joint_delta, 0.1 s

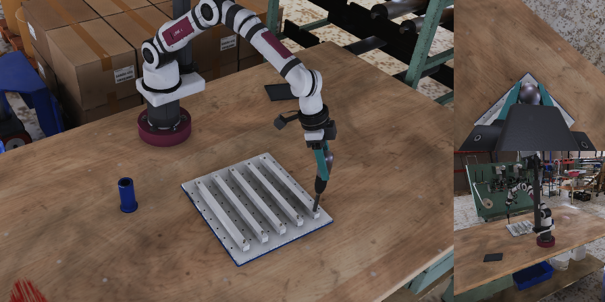R joints -12 42 71 -4 57 -46, 548 153 179, 27 20 -94, 60 -80 0, 34. Camera 1101 -553 968, -61 45 -65, 57 82 3

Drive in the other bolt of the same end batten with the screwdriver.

R499502504502493503466
